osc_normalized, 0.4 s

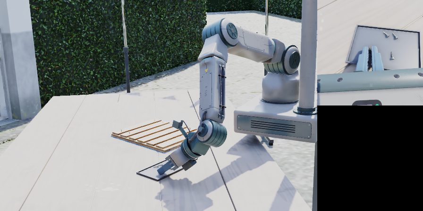R 257 582 18, 77 2 -64, 3 -100 0, 6. Base. Camera -453 1706 574, 52 -82 -25, -85 -53 -4

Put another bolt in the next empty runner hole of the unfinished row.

[0.005, -0.003, 0.104, -0.003, 0.005, 0.000, 1.00, 0.000, 0.000, 0.000]
